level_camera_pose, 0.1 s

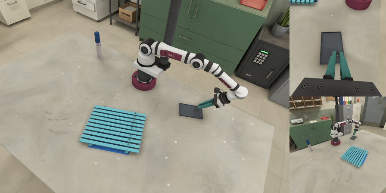R 421 858 692, -61 77 19, 29 0 96, 11. Camera 902, 7 75 65, 100 -9 0
R605715423439577519529500596011

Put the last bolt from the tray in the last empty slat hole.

R605716423439577519529500596011
